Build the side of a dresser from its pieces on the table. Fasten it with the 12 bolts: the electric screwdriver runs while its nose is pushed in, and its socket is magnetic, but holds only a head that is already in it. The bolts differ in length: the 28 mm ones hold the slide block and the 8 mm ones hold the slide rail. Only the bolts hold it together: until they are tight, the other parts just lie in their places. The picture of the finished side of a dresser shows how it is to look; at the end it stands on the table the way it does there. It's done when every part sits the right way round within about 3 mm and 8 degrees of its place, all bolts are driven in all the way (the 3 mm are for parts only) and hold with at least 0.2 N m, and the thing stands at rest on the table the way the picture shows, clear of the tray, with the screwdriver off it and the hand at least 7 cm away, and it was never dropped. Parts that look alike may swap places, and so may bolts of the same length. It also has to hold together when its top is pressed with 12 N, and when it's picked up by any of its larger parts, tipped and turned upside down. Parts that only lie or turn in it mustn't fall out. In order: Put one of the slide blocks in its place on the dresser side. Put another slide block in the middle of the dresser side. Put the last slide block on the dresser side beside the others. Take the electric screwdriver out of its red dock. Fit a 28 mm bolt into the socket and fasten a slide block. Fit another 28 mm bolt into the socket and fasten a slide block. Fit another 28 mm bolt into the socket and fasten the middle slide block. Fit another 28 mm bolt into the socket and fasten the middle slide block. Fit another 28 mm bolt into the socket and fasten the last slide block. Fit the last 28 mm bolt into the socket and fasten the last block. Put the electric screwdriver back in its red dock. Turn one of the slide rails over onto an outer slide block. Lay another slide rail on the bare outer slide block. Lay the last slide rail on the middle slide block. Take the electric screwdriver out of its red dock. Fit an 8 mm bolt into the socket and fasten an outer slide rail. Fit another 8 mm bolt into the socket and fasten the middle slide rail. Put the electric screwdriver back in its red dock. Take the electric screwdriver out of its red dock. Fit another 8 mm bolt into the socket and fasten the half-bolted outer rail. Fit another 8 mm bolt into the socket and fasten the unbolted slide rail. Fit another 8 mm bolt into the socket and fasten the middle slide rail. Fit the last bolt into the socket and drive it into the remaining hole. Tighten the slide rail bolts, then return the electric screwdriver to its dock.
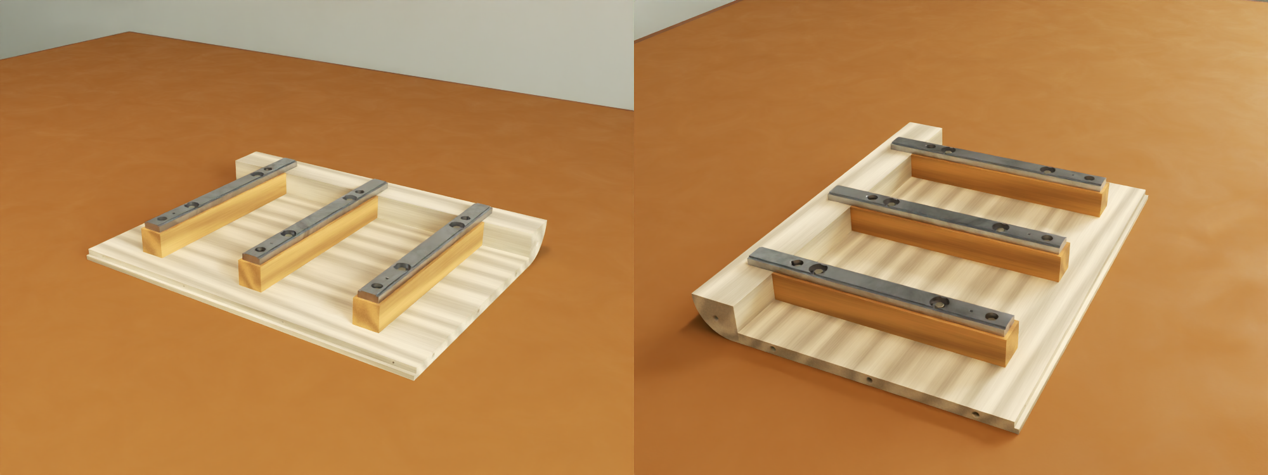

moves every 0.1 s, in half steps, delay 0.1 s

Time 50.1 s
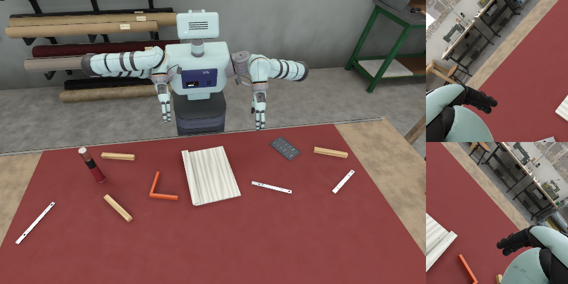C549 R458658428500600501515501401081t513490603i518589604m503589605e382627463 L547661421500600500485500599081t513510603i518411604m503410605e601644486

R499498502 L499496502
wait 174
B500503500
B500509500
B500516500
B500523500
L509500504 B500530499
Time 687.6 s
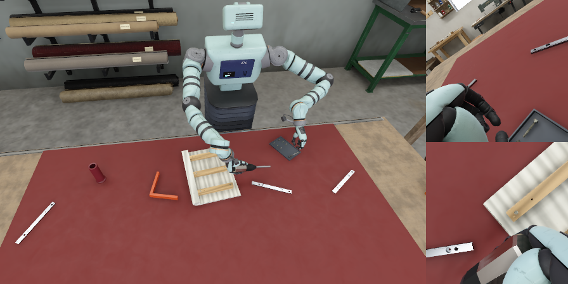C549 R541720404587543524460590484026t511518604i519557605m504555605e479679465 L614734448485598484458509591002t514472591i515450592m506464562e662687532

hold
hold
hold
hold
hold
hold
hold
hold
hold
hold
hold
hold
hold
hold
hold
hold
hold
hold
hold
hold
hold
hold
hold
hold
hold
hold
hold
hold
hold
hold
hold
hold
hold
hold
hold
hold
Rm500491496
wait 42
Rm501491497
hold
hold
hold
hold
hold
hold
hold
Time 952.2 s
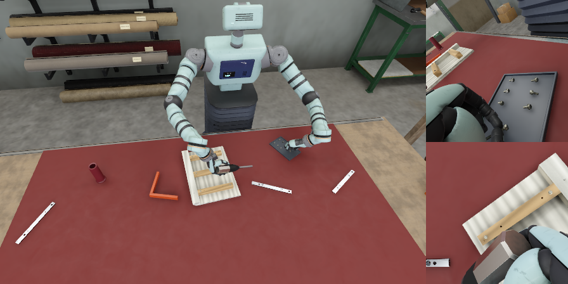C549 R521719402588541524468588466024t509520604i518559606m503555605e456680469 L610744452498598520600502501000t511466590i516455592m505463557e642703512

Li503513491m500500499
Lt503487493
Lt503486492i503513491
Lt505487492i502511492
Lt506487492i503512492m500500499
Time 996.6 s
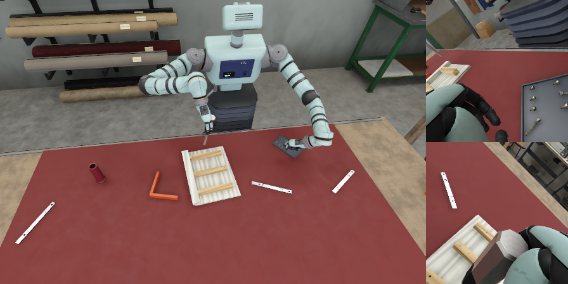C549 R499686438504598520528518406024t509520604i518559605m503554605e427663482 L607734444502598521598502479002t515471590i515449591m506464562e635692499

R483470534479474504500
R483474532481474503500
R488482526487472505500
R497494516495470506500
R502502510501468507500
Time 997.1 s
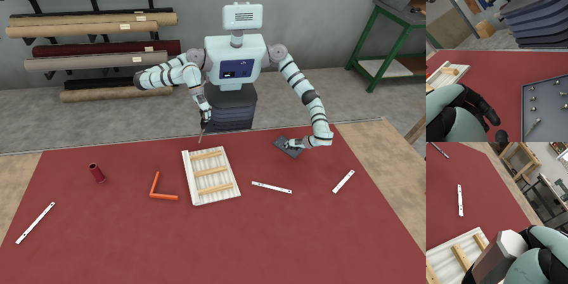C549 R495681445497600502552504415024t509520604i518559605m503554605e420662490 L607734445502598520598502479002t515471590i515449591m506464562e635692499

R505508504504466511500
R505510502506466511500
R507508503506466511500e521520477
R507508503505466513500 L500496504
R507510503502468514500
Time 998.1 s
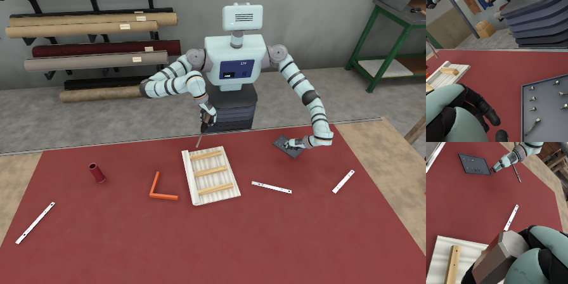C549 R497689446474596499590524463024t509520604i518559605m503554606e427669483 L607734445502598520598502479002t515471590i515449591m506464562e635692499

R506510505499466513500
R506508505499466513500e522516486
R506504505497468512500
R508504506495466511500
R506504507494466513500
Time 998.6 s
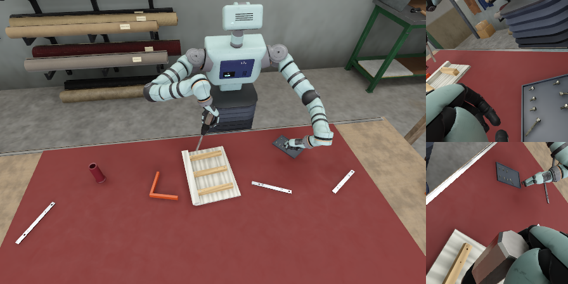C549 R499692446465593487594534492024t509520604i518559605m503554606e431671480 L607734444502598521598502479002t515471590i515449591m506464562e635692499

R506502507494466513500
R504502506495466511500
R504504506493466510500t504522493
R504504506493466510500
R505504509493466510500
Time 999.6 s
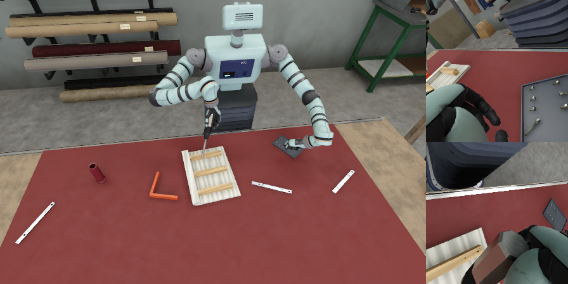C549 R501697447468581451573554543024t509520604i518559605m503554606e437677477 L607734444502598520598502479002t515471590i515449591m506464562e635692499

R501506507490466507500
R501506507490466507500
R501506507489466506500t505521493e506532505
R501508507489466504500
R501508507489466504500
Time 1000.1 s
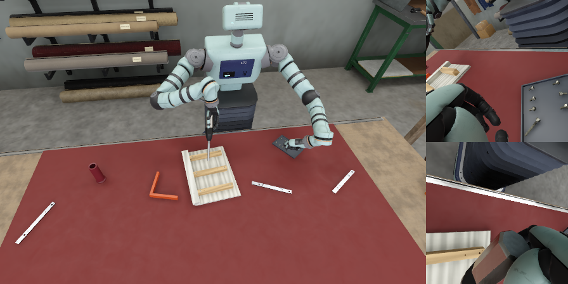C549 R502700448483574435552563558024t509520604i518559605m503554606e438682478 L607734444502598520598502479002t515471590i515449591m506464562e635692499

R502508505488466503500t503521493
R501508503488466503500
R501508503488468503500
R502508505488466501500
R502508505488466501500
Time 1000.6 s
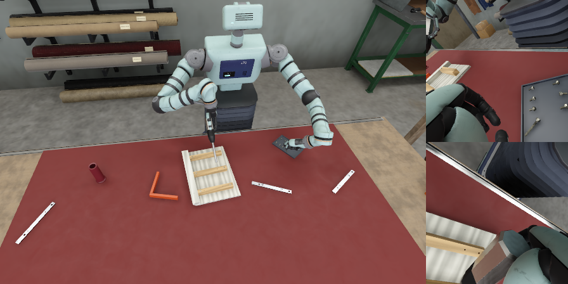C549 R503703448503566425530571564024t510520604i518559606m503554605e438692481 L607734444502598520598502479002t515471590i515449591m506464562e635692499

R502508505488466501500e500534520
R500508504488466501500
R500508504487466499500
R500508504487466499500e500538524
R501510503487466499500e497532525
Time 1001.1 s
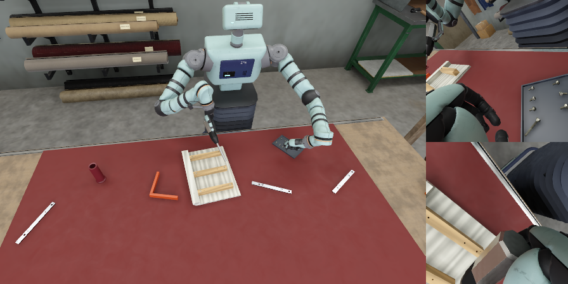C549 R504706448529558424509578563024t510520604i518559606m503554605e438702487 L607734445502598520598502479002t515471590i515449591m506464562e635692499

R499512502488466497500
R499514502488466497500
R499522502488466497500
R501530503491466496500t502521493
R501534503491468496500e524552544
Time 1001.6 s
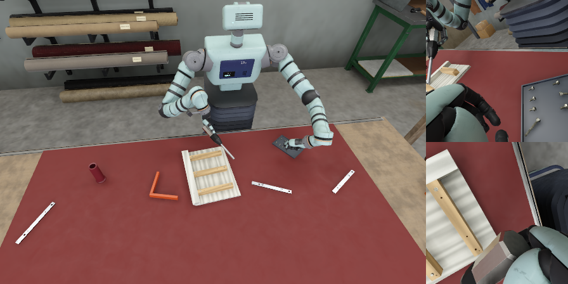C549 R505712448555549432492584554024t510520604i518559606m503554605e440714496 L607734445502598520598502479002t515471590i515449591m506464562e635692499

R499530502490474498500
R498520504492482499500t503521494m501493497
R498510504496490498500
hold
hold
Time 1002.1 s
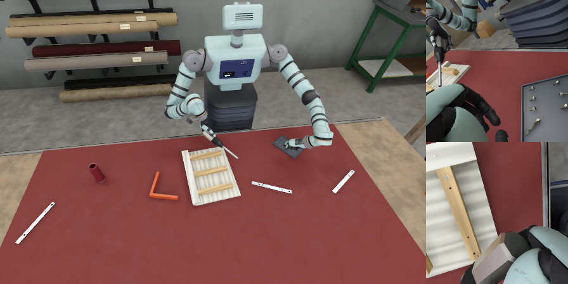C549 R506719449567544441484587547024t508520604i518559605m504554606e445723505 L607734445502598520598502479002t515471590i515449591m506464562e635692499

Rm500493497
hold
hold
hold
Rt504521493
hold
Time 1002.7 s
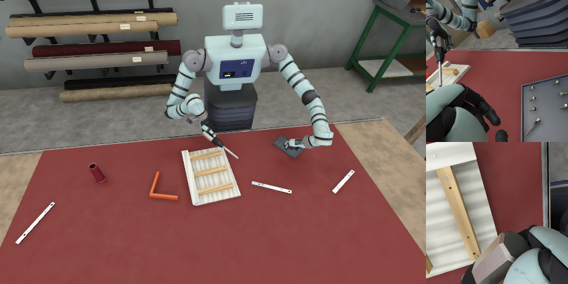C549 R506719449567545441484587547024t508520604i518559605m503554605e445723505 L607734444502598520598502479002t515471590i515449591m506464562e635692499

hold
hold
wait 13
Rt504521494
hold
hold
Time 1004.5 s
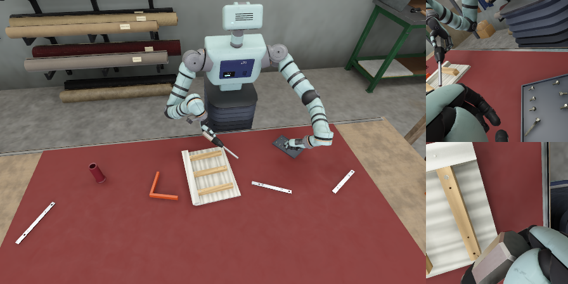C549 R506719449567545441484587547024t509520604i519559605m503554605e445723505 L607734444502598520598502479002t515471590i515449591m506464562e635692499

hold
hold
Rt504521493
hold
hold
hold
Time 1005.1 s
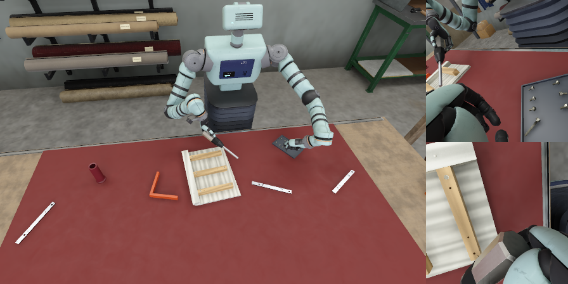C549 R506719449567545441484587547024t510520604i518559605m503554605e445723505 L607734444502598520598502479002t515471590i515449591m506464562e635692499

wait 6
Rt503521494
hold
L499500506
L499506513
L498516519
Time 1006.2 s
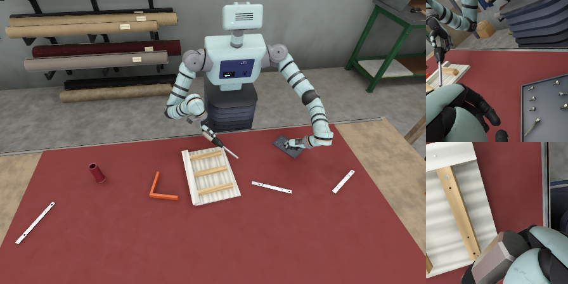C549 R506719449567545441484587547024t510520604i518559605m503554605e445723505 L607734445502598520598502479002t515471590i515449591m506464562e635692500

Rt502521493 L499524526
L498530528
L498532528
L496530524
R499496502 L494526517
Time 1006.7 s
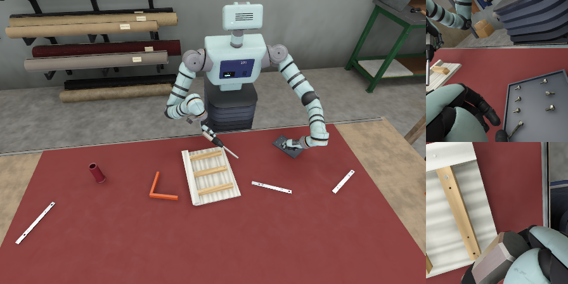C549 R506719449567545441484587547024t509520604i518559605m503554605e445723505 L607742451502598520598502479002t515471590i515449591m506464562e638698505

L496520509
L499514506
L500508504
L501506503
Rt504521494 Li500500501
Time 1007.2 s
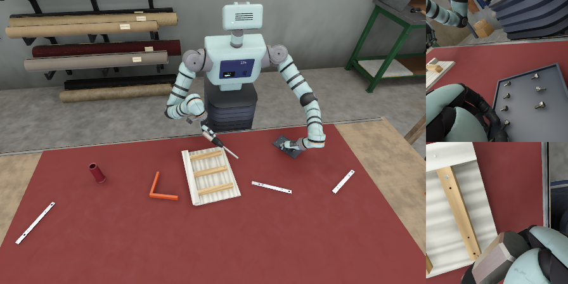C549 R506719449567544441484587547024t508520604i518559605m503554605e445724506 L606747453502598520598503479002t515471590i515450591m506464562e637701507

hold
Lt500499500
Rt504521493 Lt501492497i501507497m500500499
Lt502485492i503513493m500500497
Lt502483490i503516490
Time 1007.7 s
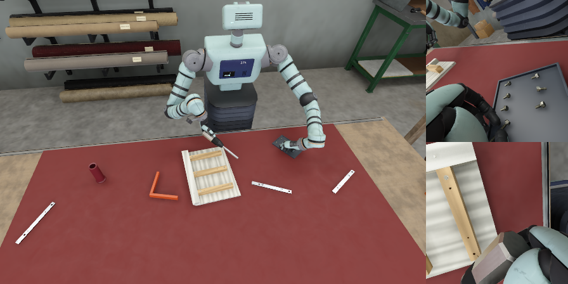C549 R505719449567544441485587547024t509520604i518559605m503554605e445724505 L606747453501598520598503479000t515469589i515450591m506464562e637701507

Lt502486491m500500497
Lt502485491i503513492m500500497
hold
L499500502m500500497
hold
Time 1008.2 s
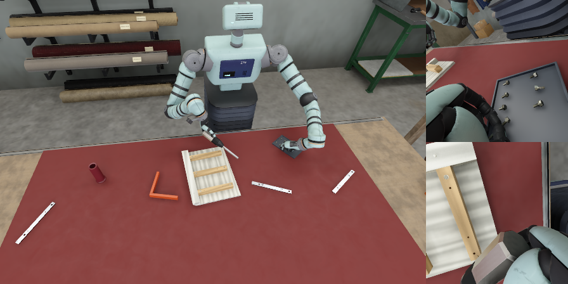C549 R506719449567544441484587547024t509520604i518559606m503554605e445724505 L606747453502598520598503479000t516465588i516454589m506464557e637702507

Lm500500497
L501500503
Lm500499498
L499498502
L499498502500500500500
Lm500499500
hold
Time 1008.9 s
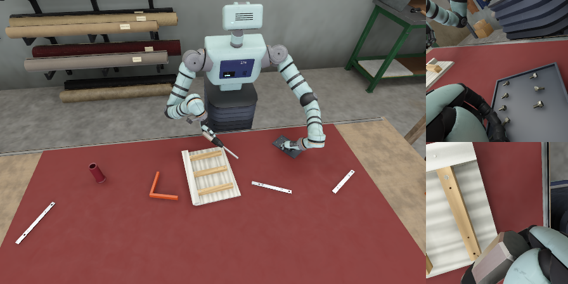C549 R506719449567545441484587547024t509520604i518559606m503554605e445724505 L606747453502598520598503479000t516465589i516454589m506463553e637702507

L498496504
hold
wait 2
L499494502
hold
hold
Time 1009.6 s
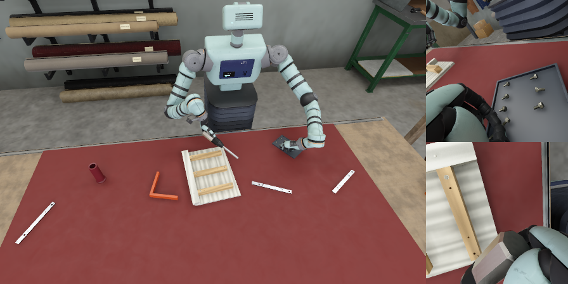C549 R506719449567545441484587547024t509520604i518559606m503554605e445724505 L606747453502598520598503479000t516465589i516454590m506462553e638702508

L501494503
L501492503
L501490503
L499490502
L499488502
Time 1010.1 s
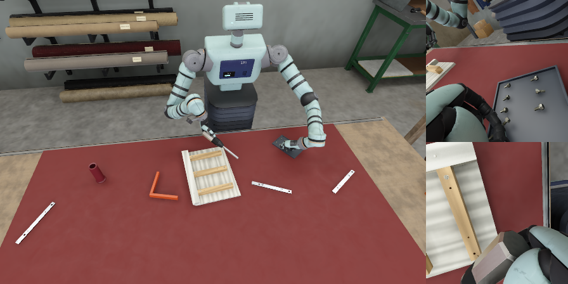C549 R506719449567545441484587547024t509520604i518559606m503554605e445724505 L606746453502598520598503479000t516465589i516454590m506462553e638701508

L499488502
L498488504
L500490504
L501494503
hold
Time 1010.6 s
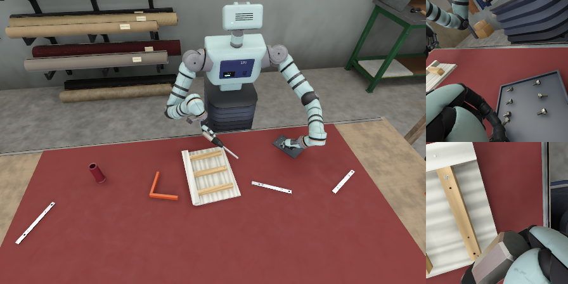C549 R506719449567545441484587547024t509520604i518559606m503554605e445724505 L606744453502598520598503479000t516465589i516454590m506462553e639700508

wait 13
Rt503520494i499483495 L497496501t502487491i503512492
L491498496500494500500t501488492i502511493
Rt503519494 L483498488500488500500t501489493i502510494
Ri498484495 L471498481500478500500t501490493i502509494
L461498474498470499500i501509495
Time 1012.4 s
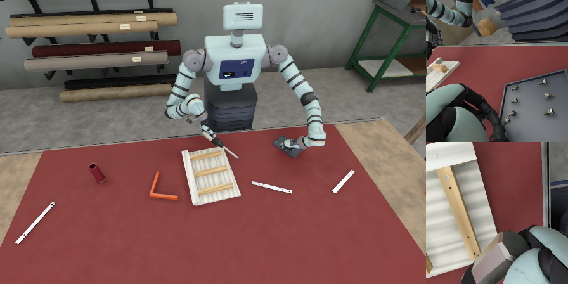C549 R506719449567545441484587547024t509520604i519559606m503554605e445724505 L604744452501598521599503483000t516465589i516454590m506462553e638700507

Rm500494497 L456496471498466499500t500491494
L454496471498464499500i501508495
L454496466498462499500
Rt503518495 L450496464500462500500t502492494
L449494466500462500500i498507496e473516492
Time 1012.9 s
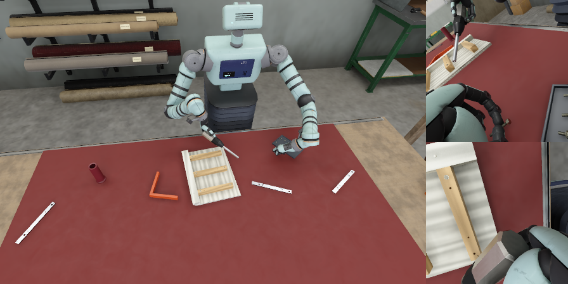C549 R506719449567545441484587547024t509520604i518559606m503554605e445724505 L591744442495598520598501518000t514465589i519455590m506462553e632703505

L450496471498462499500
Rm501494498 L450498471498462499500
L448496470498462499500
L446494469498464499500
L448494470498464499500
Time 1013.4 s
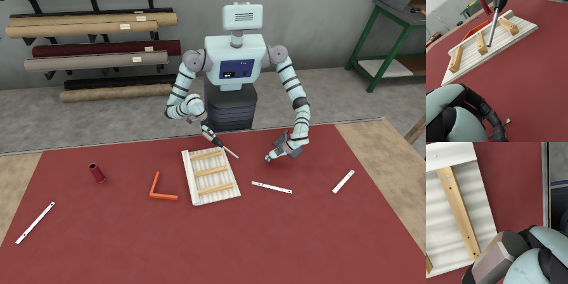C549 R506719449567545441484587547024t509520604i518559606m503554605e445724505 L578744433490598518587500548000t515465589i516454590m506462553e627706503

L449496473498462499500
L451496473498462499500
Rt502518495 L449496473500462500500
L450496471499464502500
L458496472500468504500
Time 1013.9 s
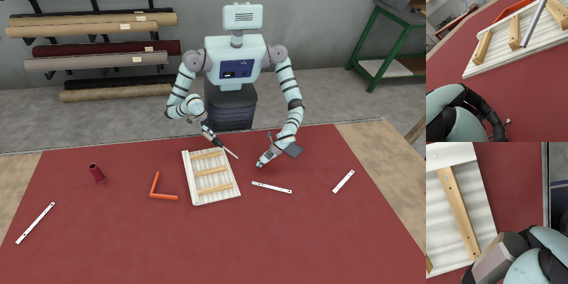C549 R506719449567545441484587547024t509520604i518559605m503554605e445724505 L564744425485598514566499576000t515465589i516454590m506462553e620707500

L469498477503474508500t502490494i502509495
L482500485509482515500
R504496500 L494502495512490521500
R512498497 L500504500513496525500
R520502494 L504506502512500527500
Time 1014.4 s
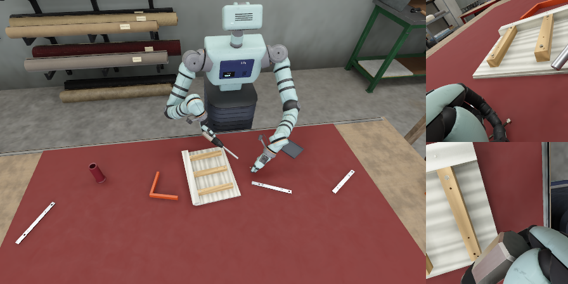C549 R506719448567544441485587548024t509520604i518559605m503554605e445724505 L556745419471594517549499587000t516465589i516455590m506462553e613707498

R529508489498500499500 L504504502513500525500t501489494
R535512485499498497500 L504502502512500523500
R536512483 L503500503508500517500
R532510484 L501498503504500511500
R522506490 L501498503
